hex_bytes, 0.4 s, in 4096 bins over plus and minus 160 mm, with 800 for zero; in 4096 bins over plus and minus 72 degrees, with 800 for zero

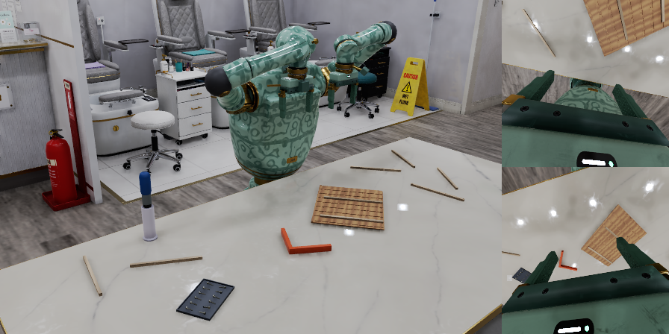R 154 469 1667, 0 100 0, 79 0 61, 110. L 347 489 1856, 0 100 0, -79 0 -61, 110. Base. Camera 816, 0 38 93, 100 0 0

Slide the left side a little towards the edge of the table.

7918788F27FE802914232800800800800800800000800800800
